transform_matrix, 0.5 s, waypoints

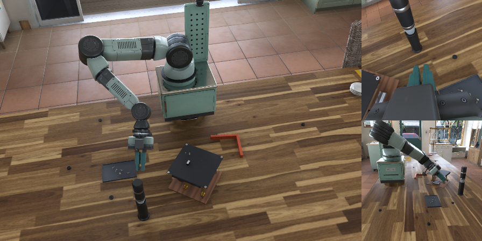R 403 -262 125, 70 -17 -69, -23 -97 0, 10. Camera 1272 -223 1213, -71 11 -70, 18 98 -3
matrix: 0.673 -0.234 0.701 0.403 -0.164 -0.972 -0.167 -0.262 0.721 -0.003 -0.693 0.125; gripper: 0.010

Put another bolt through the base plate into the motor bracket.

matrix: 0.573 -0.765 0.294 0.350 -0.680 -0.644 -0.350 -0.318 0.457 0.001 -0.889 0.078
